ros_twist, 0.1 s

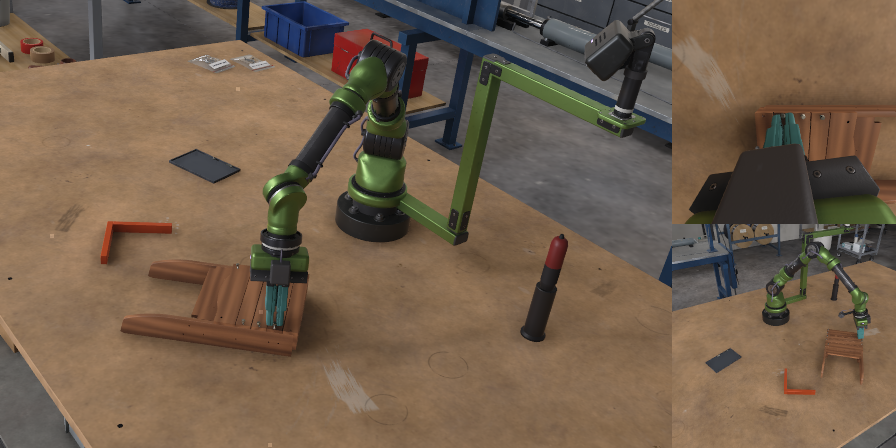R 452 246 833, 12 17 -98, 83 -55 1, 6. Camera 1159 1131 1696, -59 -63 -51, -77 62 11

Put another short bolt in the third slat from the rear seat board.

twist: {linear: {x: -0.003, y: -0.004, z: 0.005}, angular: {x: 0.00, y: 0.00, z: 0.00}}
gripper: {position: 0.000}
